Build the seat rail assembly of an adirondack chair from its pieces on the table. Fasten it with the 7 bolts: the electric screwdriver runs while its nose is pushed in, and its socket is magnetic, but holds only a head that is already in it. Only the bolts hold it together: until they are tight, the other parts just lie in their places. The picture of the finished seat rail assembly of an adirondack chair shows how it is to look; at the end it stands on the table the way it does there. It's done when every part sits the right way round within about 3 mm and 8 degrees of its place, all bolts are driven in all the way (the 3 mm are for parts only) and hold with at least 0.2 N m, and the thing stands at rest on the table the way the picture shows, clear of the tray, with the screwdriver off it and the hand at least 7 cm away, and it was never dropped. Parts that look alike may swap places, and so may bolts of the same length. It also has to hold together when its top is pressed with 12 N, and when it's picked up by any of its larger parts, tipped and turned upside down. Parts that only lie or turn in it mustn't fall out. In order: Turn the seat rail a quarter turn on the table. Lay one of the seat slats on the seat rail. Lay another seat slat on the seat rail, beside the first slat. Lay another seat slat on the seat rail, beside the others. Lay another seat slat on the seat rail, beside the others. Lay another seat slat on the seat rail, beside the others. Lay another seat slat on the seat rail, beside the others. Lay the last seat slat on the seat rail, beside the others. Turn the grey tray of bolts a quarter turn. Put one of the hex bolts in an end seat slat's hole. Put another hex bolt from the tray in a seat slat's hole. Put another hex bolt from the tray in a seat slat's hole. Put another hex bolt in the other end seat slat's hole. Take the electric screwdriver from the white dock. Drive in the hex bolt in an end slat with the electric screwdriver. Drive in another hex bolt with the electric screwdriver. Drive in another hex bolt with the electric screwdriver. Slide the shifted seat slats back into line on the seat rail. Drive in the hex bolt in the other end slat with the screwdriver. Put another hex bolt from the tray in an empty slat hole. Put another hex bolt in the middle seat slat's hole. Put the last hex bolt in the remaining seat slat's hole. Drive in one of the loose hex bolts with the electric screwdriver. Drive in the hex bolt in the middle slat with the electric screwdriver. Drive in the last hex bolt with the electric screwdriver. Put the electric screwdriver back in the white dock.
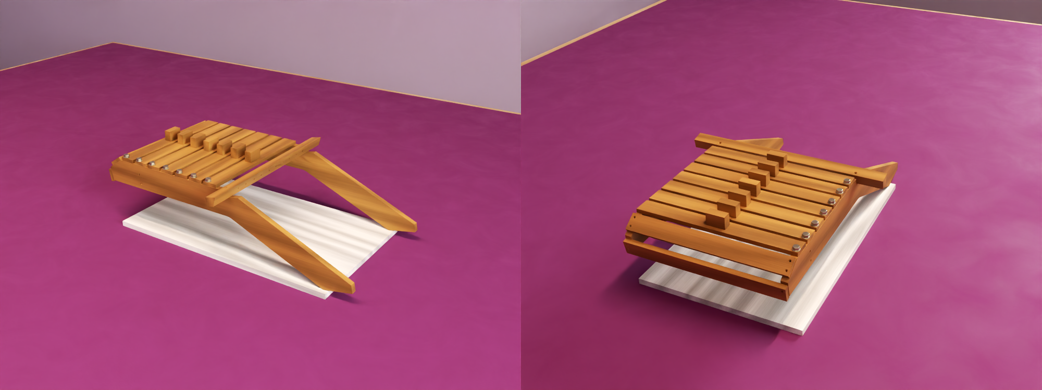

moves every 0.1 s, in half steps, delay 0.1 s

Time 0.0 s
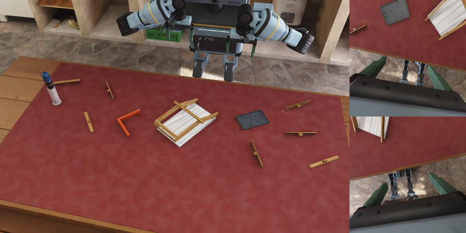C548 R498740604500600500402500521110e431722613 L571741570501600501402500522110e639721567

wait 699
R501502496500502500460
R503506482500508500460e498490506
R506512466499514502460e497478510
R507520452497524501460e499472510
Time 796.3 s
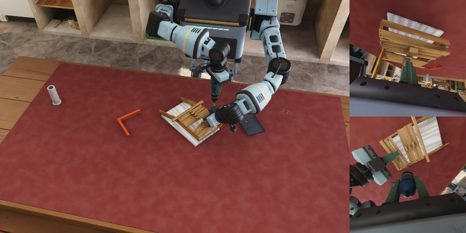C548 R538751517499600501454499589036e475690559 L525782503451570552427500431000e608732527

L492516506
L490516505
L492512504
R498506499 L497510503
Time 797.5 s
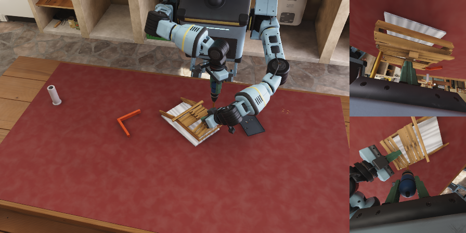C548 R538750517500600499454501589036e473689559 L524785505449568553427499431000e607734528

R499514496
hold
hold
hold
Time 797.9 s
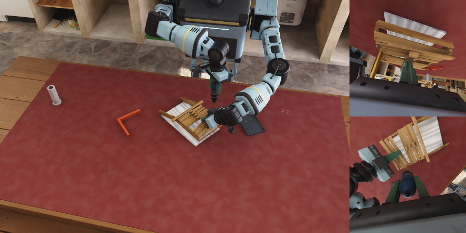C548 R538751517500600500454500589036e474690559 L524785505449568553427499431000e607734528

hold
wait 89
R499506497
R499500497
R499494497
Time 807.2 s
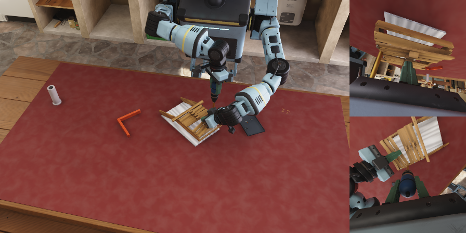C548 R538750517500600499454500589036e474690559 L524785505449568553427499431000e607734528

R497490497
R499478497
R502460494
R508460481 L501520503
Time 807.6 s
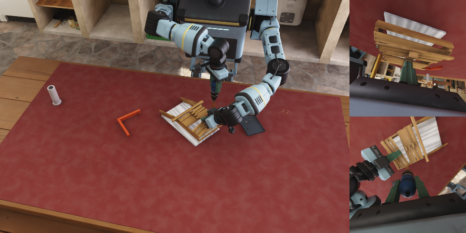C548 R537747517500600500454500589036e473689559 L524785504449568553427500431000e607734528

R515476465 L499504502
R519490460 L501494496
R518496464 L509488486
R513498477 L515488479
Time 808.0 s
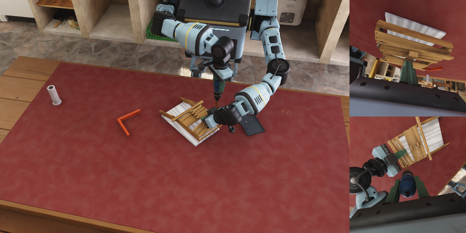C548 R541742510500600501454499589036e480688559 L524785504451569553427501431000e607733527

L519496479
L516502482
L509504492
hold
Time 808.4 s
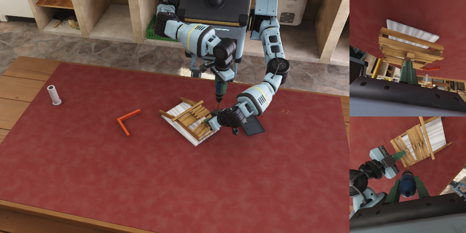C548 R542742508500600500454500589036e484690559 L528784500451570552427500431000e606732527

R500498500
hold
hold
hold
hold
hold
hold
hold
hold
L500500500
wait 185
R497498501 L500498500
R490498512 L497488501
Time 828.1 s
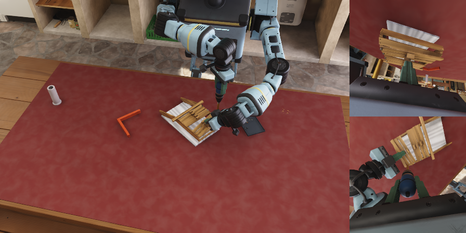C548 R542742508500600500454500589036e484690559 L528784500451570552427501431000e606732527

R480498523e467484506 L494480505500498500500
R472498535 L483480516498492499500
R467496540 L476486524496486499530
R466496542 L481500521498488499500
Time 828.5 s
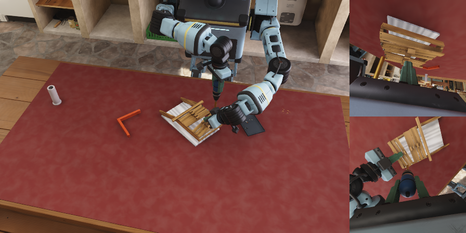C548 R538742512500600500454500589036e477687560 L526781501450570551429500429000e608731527

R467498540 L490514512500492500500
R473498533 L496516505
R480496523
R491496514
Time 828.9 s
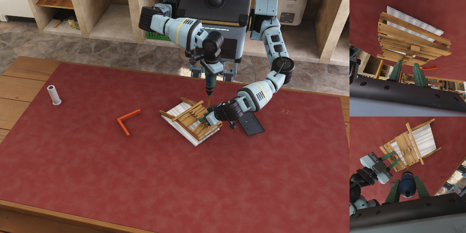C548 R531742521500600500454500589036e466684562 L523782504447571547434500425030e611731527

hold
hold
hold
hold
hold
